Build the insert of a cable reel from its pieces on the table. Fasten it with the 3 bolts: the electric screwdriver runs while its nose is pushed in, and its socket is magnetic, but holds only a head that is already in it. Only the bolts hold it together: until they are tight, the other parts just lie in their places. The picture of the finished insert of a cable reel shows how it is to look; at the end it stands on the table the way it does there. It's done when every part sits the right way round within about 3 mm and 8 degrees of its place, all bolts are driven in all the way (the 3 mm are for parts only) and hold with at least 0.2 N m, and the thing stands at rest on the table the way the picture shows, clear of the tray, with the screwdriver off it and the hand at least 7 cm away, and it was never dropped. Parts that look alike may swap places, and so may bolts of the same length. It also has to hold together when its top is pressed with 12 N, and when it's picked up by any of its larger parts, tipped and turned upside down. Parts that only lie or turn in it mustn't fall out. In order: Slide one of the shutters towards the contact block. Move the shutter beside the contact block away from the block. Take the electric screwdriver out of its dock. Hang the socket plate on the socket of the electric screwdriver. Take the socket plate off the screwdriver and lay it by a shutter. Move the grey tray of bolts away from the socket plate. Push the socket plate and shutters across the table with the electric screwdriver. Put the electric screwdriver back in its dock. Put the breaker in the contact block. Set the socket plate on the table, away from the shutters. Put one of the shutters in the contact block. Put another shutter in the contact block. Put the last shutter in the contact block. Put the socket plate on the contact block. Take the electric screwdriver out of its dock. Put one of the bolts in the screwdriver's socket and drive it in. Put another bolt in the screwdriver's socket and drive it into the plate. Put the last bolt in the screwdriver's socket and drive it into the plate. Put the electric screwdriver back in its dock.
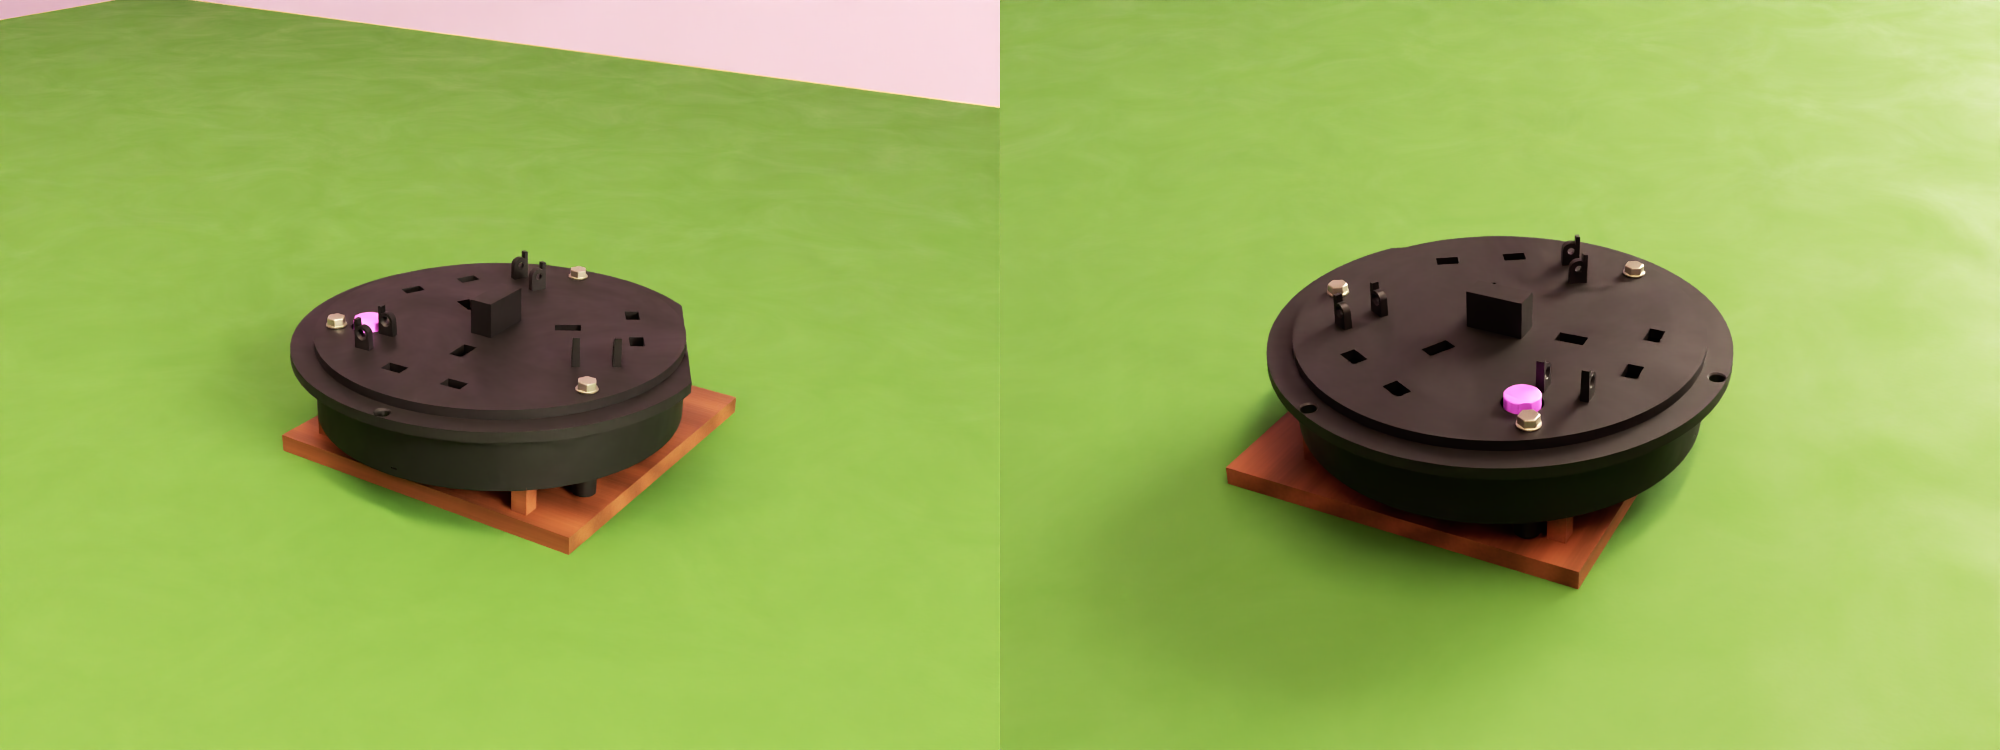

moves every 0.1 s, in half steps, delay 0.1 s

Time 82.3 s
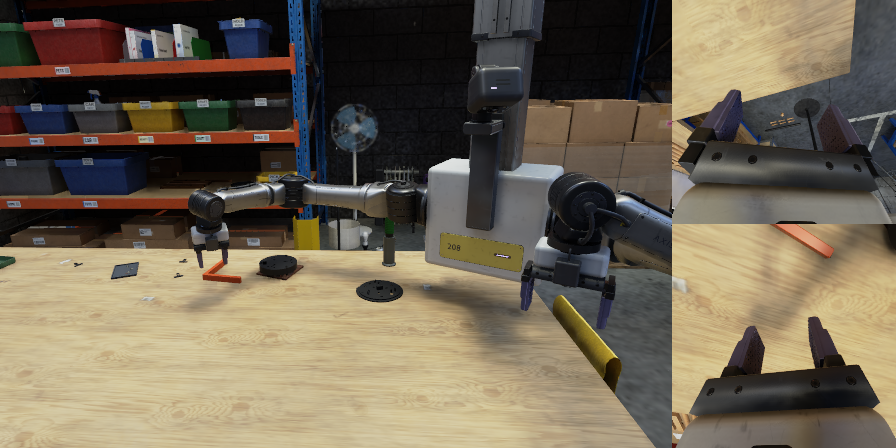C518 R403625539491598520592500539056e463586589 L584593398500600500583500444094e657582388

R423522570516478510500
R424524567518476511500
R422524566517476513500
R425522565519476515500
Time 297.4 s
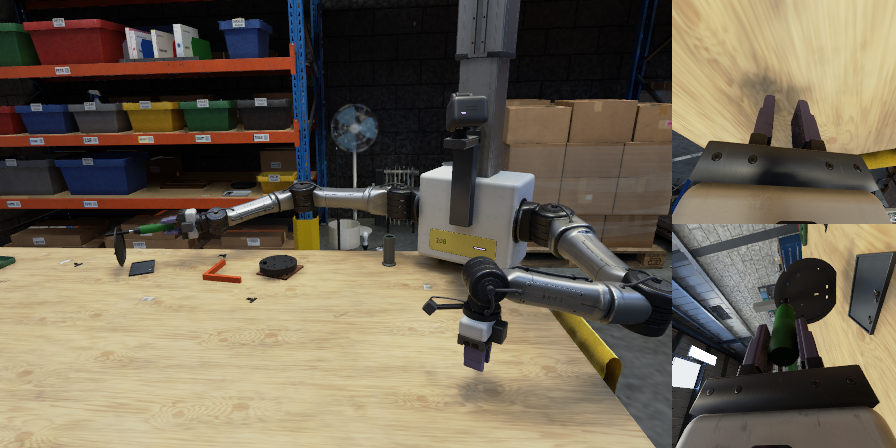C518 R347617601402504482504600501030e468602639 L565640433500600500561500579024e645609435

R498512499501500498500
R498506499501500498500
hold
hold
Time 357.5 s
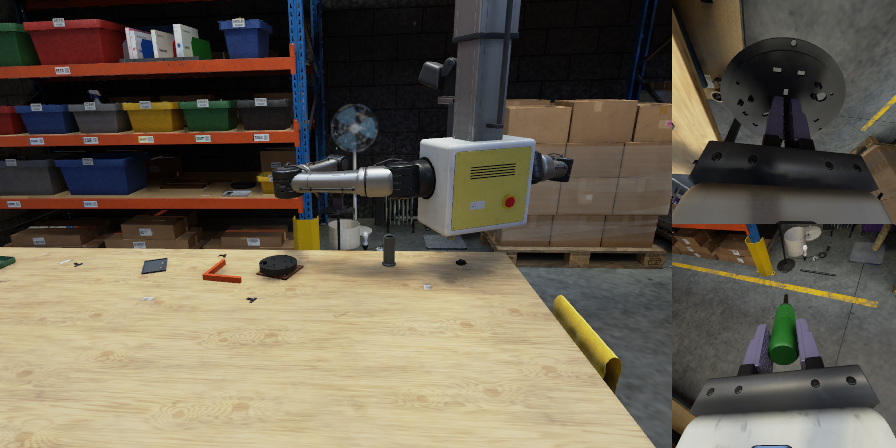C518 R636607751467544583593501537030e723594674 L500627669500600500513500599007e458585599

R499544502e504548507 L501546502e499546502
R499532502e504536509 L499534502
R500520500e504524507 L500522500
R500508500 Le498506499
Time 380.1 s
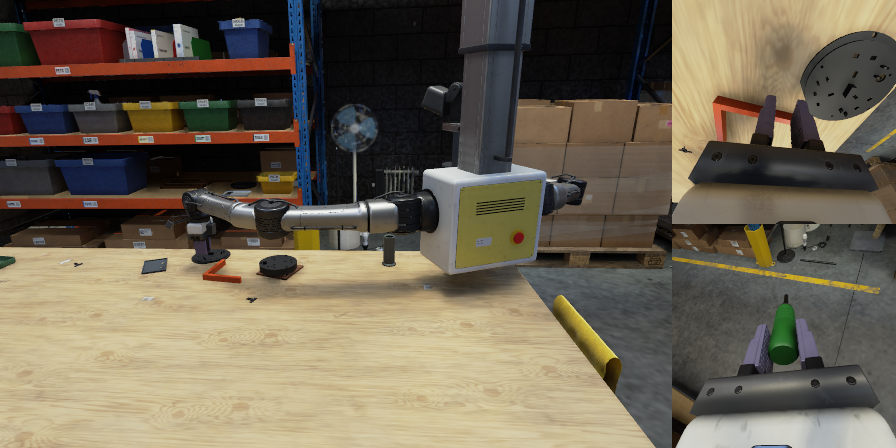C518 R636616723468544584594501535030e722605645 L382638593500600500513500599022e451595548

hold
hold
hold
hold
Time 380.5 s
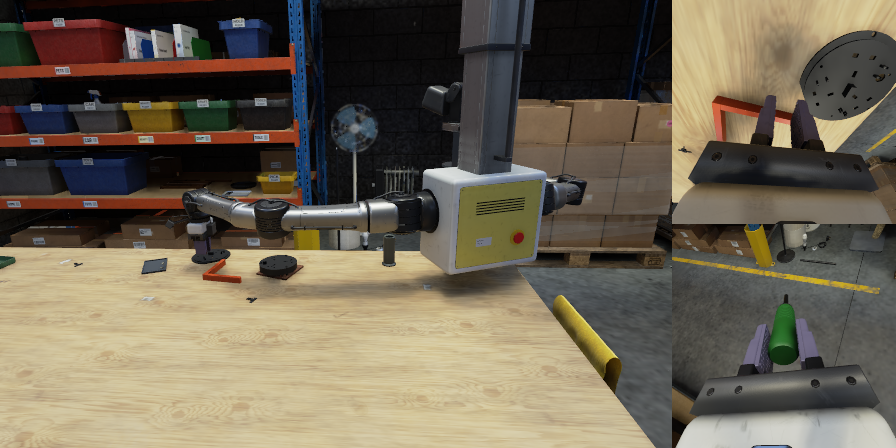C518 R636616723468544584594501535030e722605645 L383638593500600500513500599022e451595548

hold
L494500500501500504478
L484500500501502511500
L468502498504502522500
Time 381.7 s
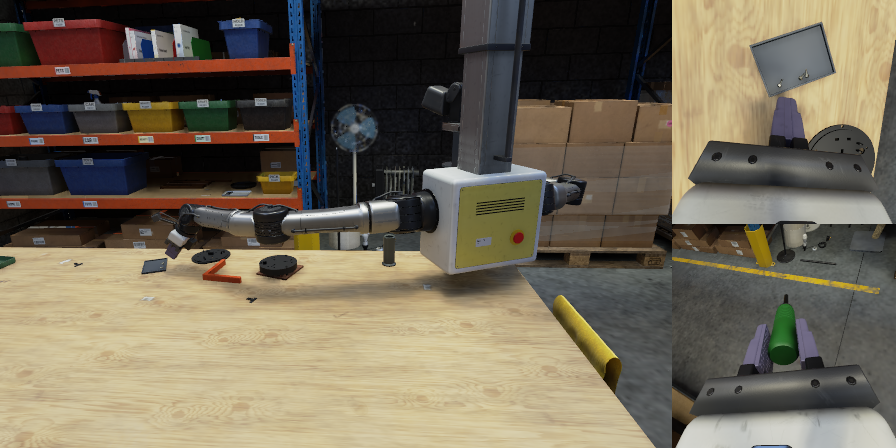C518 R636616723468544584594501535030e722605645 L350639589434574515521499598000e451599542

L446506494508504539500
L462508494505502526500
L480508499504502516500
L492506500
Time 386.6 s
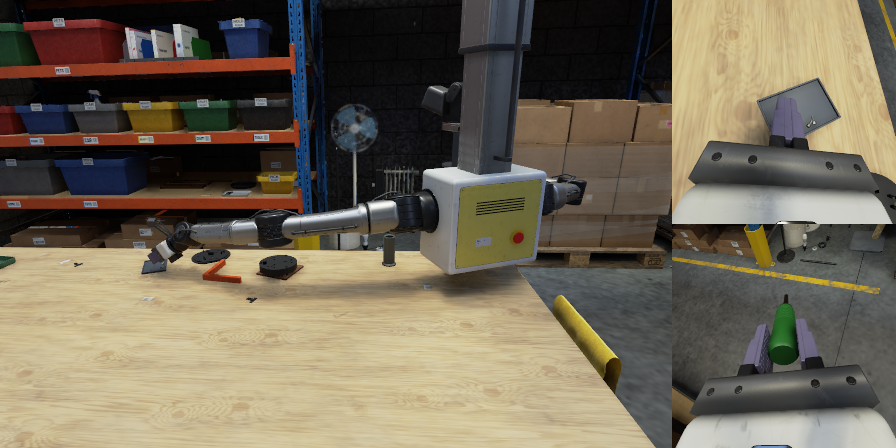C518 R636616723468544584594501535030e722605645 L339641588418553520524499597000e451603546

L499506502
L501508502
L501510502
L500512500
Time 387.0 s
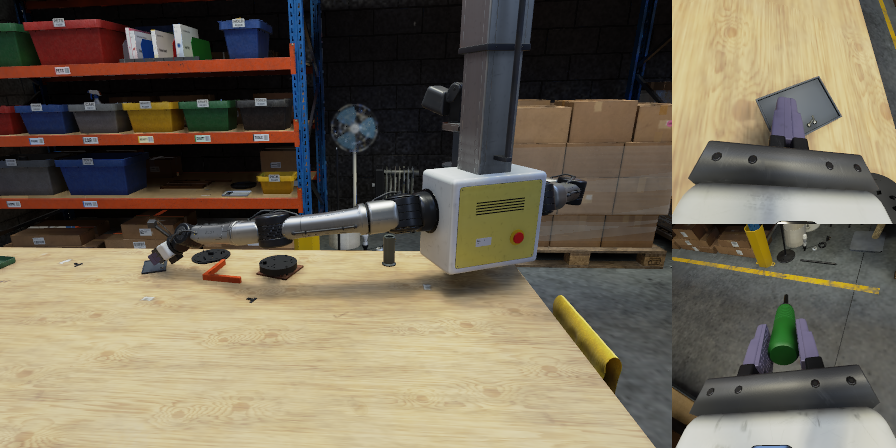C518 R636616723468544584594501535030e722605645 L339642588418553520524499597000e451604547

L500512500
L501510502
L501510502
L502510501
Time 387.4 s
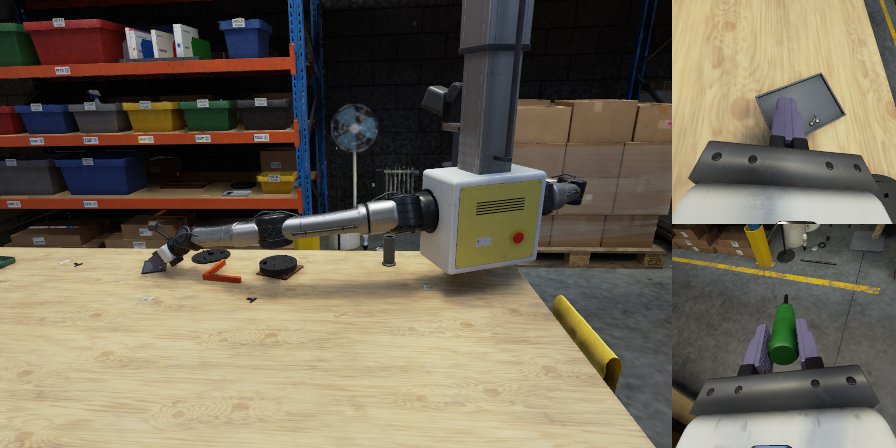C518 R636616723468544584594501535030e722605645 L339645589418553521524499597000e451605547

L500510500
L500510500
L502510501
L502508501
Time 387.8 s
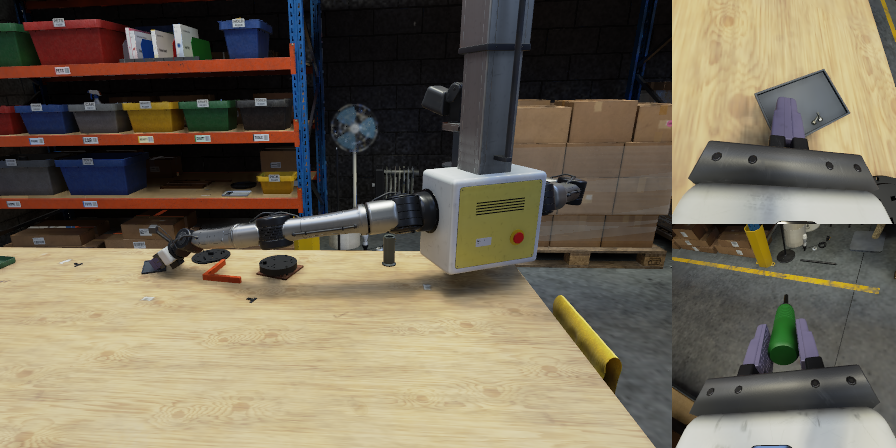C518 R636616723468544584594501535030e722605645 L340647588418553521524499597000e451606548

L500508500
L502510501
hold
hold
hold
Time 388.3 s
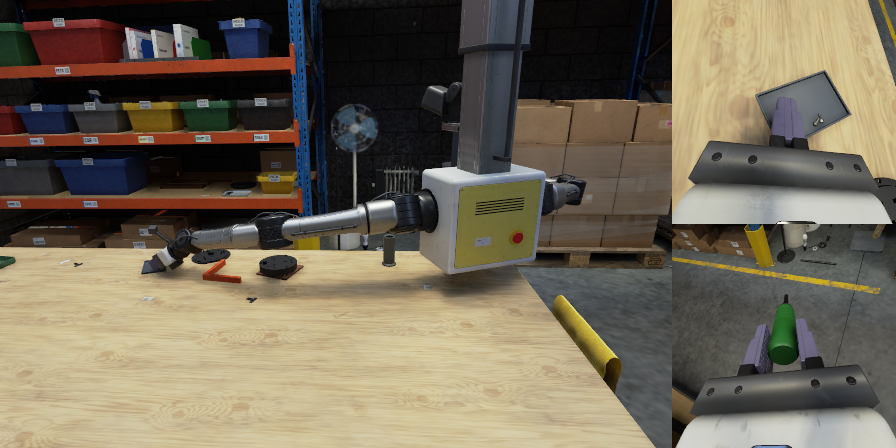C518 R635616723468544584594501535030e722605645 L339647588417552521524499597000e451606548

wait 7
L507510498
L510510494498498499500
L514510487
L518510480499498498500
L522512471499496496500
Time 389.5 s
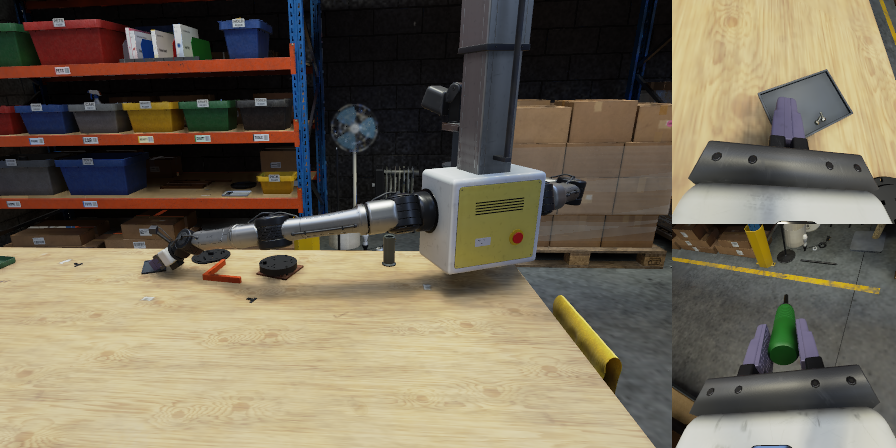C518 R635616723468544584594501535030e722605645 L340647587417551520523499597000e451604543

L528512456498494493500
L533512445496494491500
L536512435493494486500
L537514433494494484500
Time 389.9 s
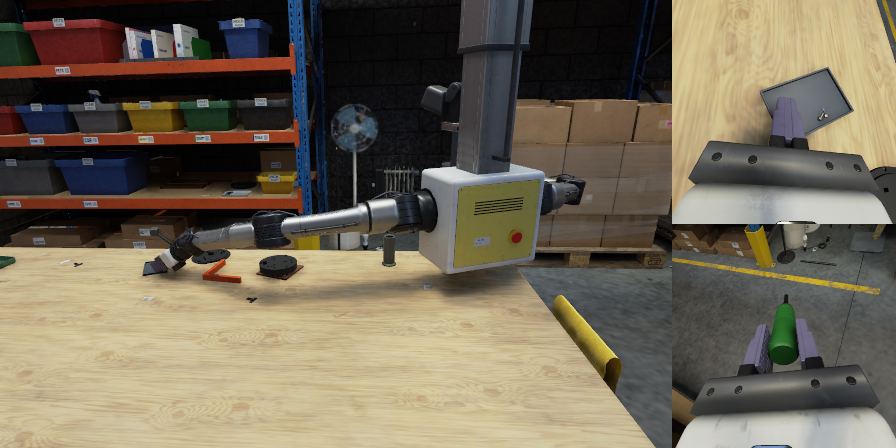C518 R635616724468544584594501535030e722605645 L344647581418554518521498598000e452600532

L537514433494492482500
L536514435494492482500
L537512433493492481500
L537512433493492481500
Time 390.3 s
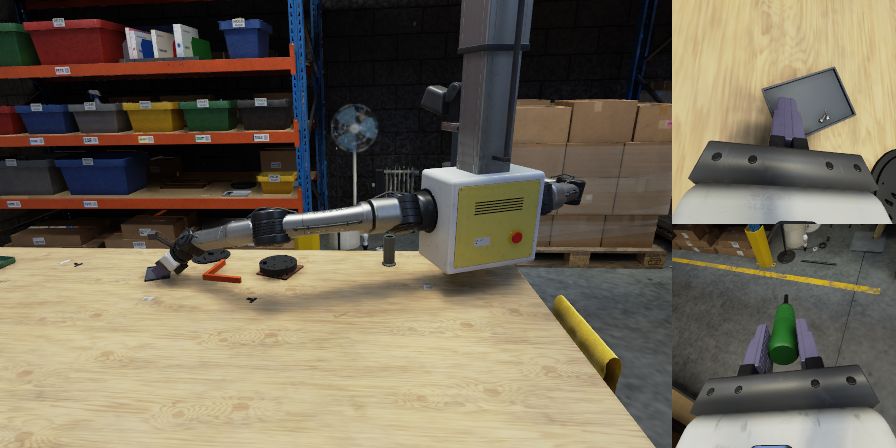C518 R635616724468544584594501535030e722605645 L350647569424563514516498599000e454594522

L537512433494492482500e513482458
Re500500500 L536514435495494480500
L536514435495494480500e515484460
L538512434494492482500
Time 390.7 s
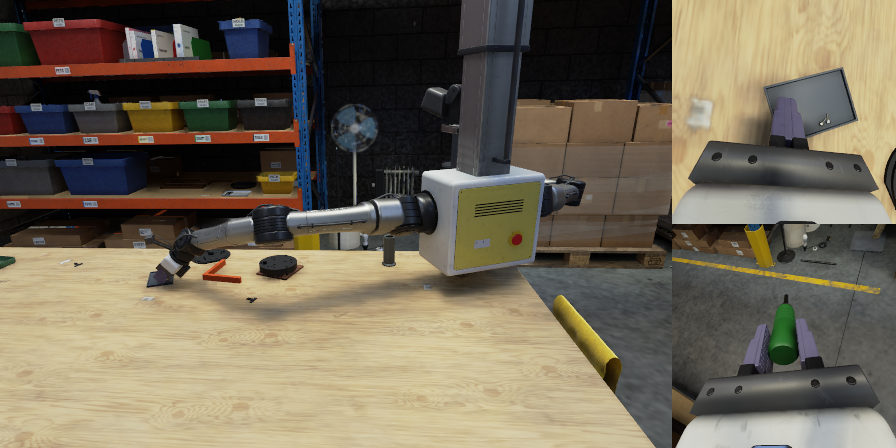C518 R635616724468544584594501535030e722605645 L356647558432572509512499599000e456589514

L538512434496492482500
L537514431495494480500
L538514434495494480500
L540514436494494482500
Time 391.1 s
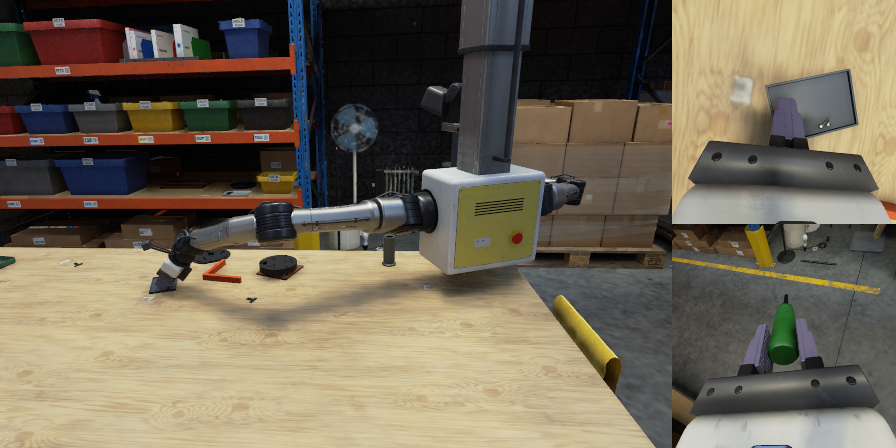C518 R635616724468544584594501535030e722605645 L362648546440580506507498600000e460586506

L540512434496494484500
L541512432495492486500
L541512432497492489500e522488463
L538512434496494491500
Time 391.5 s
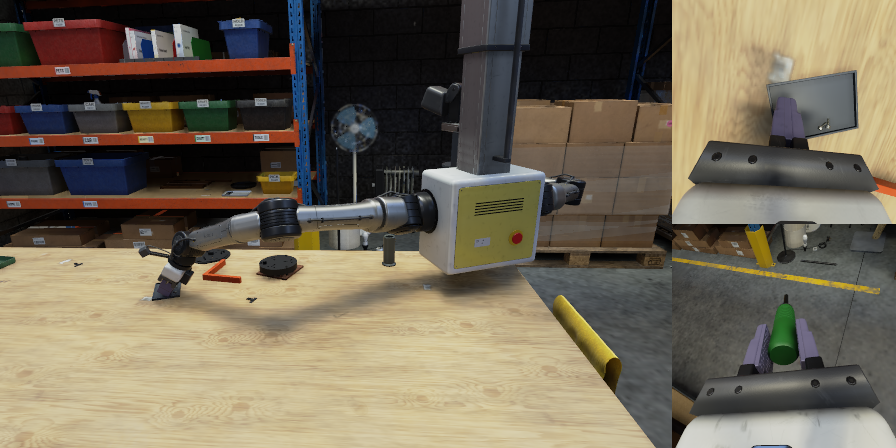C518 R635616724468544584594501535030e722606645 L369648535447585502503499600000e464582499

L538512436497494495500
L534512443497494497500
L529512452
L524512463497498497500
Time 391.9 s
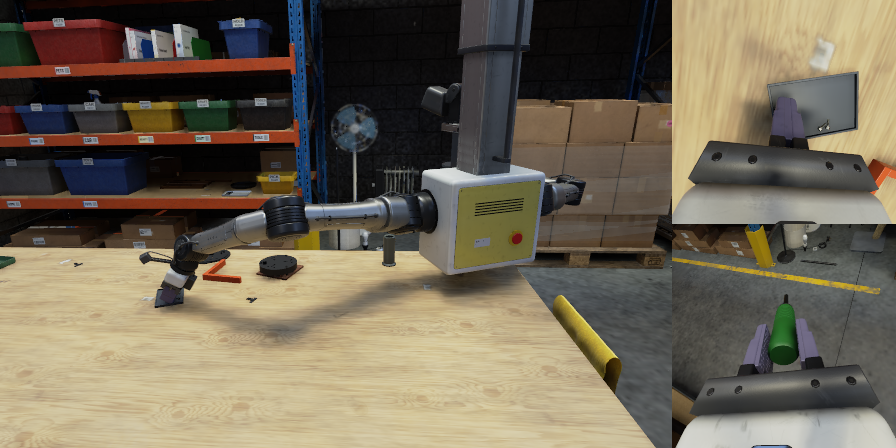C518 R635616724468544584594501535030e722606645 L374648525449586501499498600000e469579493

L519510474497498497500
L513508483
L509502488
L506494491
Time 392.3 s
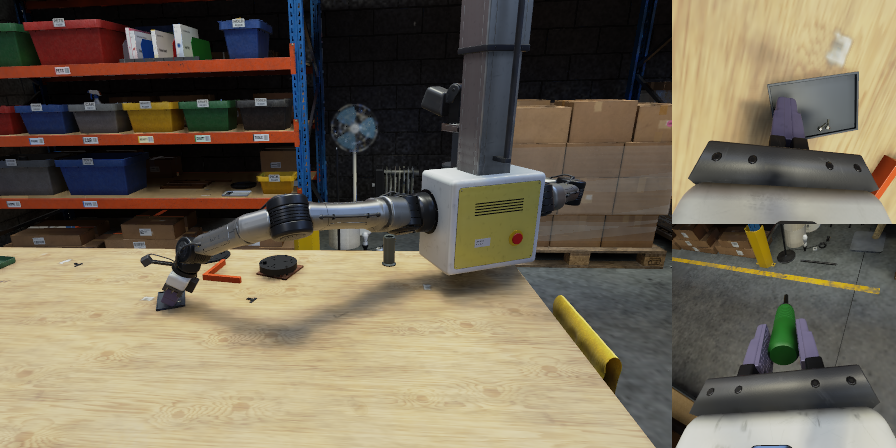C518 R635616723468544584594501535030e722606645 L376648522449586500498498600000e470578492

L506482491
L502470492
L500464494
L500466500
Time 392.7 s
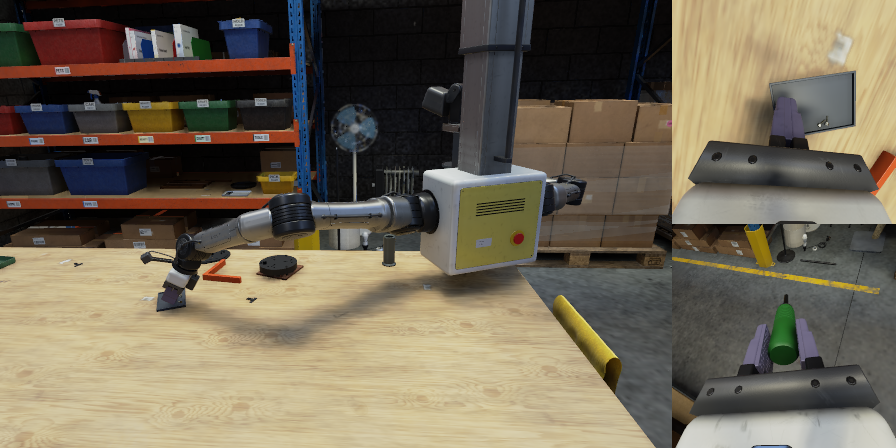C518 R636616723468544584594501535030e722606646 L377644521450586499498500600000e471576490

L502472501
L502482501
L501490498
hold
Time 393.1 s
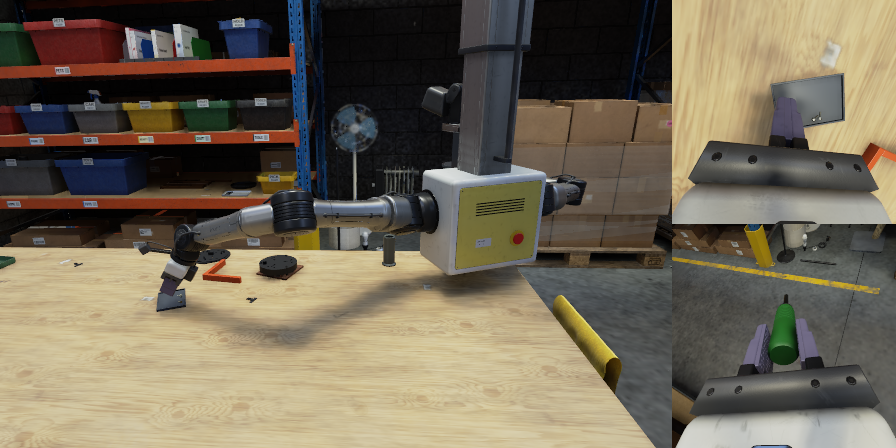C518 R636616723468544584594501535030e722606645 L377639521450586499498500600000e472575490

hold
L499500502
hold
hold
hold
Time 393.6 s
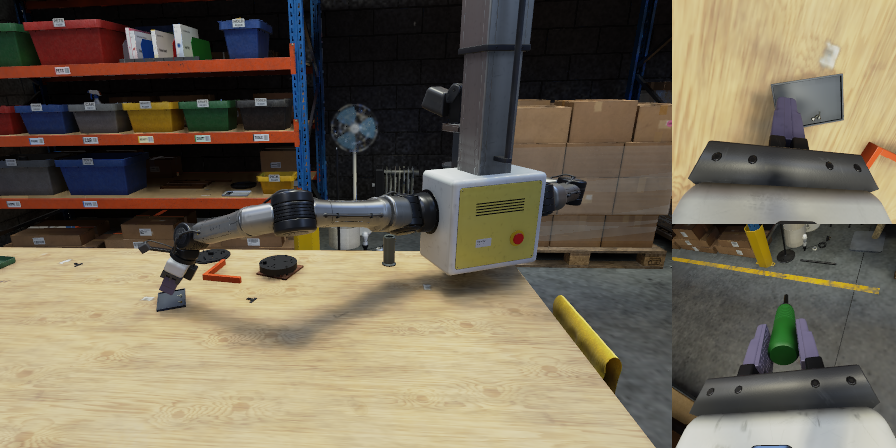C518 R636616723468544584594501535030e722606645 L377638521450586499498500600000e472575490

hold
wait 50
B496502508
B487506524
B476510542
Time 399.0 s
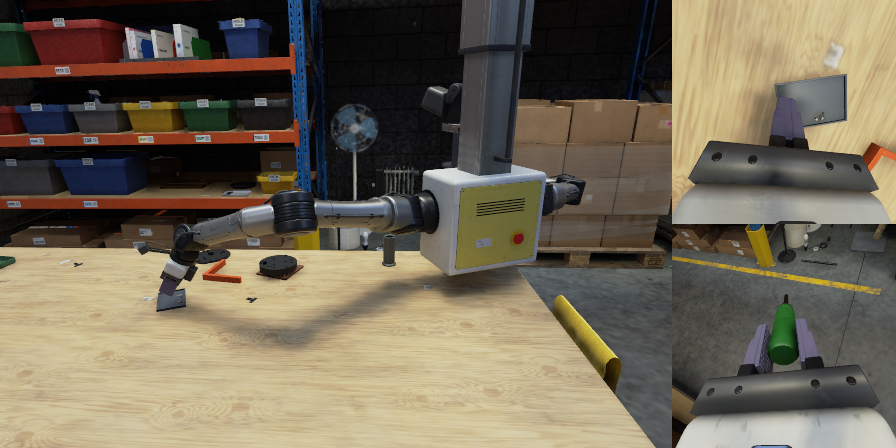C518 R631615723466544583592500538030e719606646 L378639514450586498495499600000e473575484

B468513554
B465516560
B468518558
B475516548
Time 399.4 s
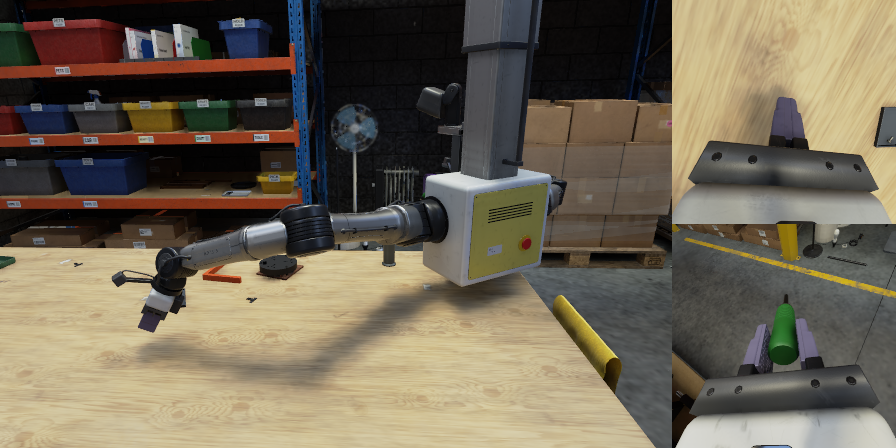C518 R600617708452545576585501553030e699606649 L386638458451586489478500598000e485575448

B484510531
B494504513
hold
hold
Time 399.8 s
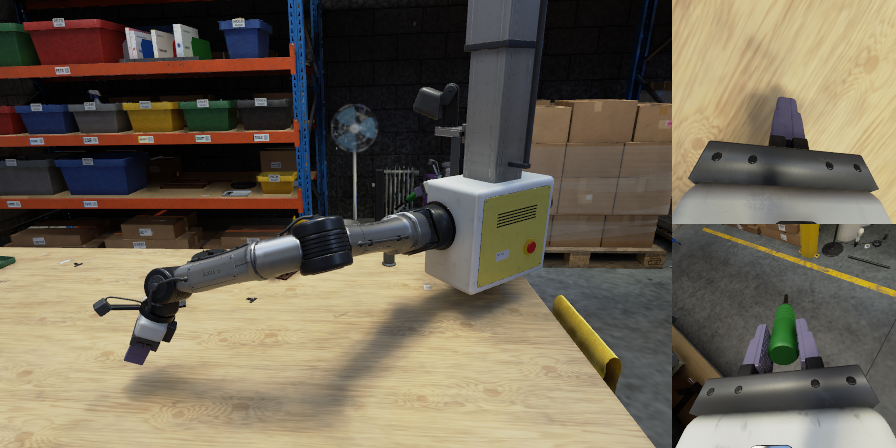C518 R590616703448544573582501558030e692606650 L390638442451586487473499596000e489575436

hold
hold
hold
hold
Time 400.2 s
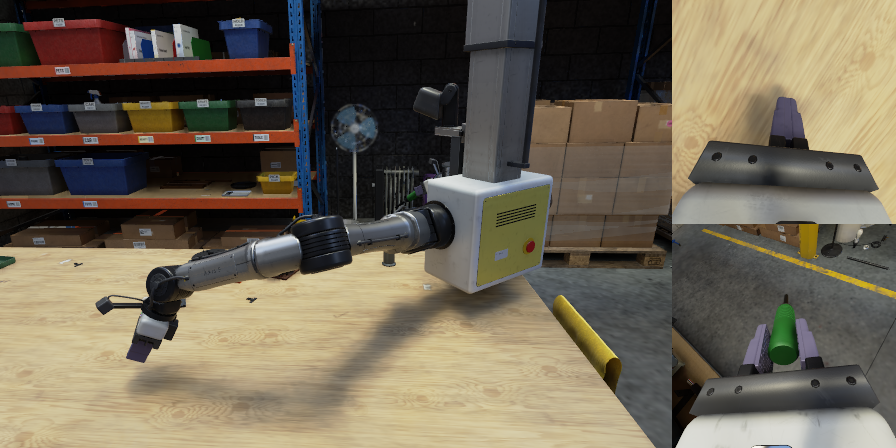C518 R590616703448544573582501558030e692606650 L389638442451586487473500596000e489575436

hold
hold
hold
hold
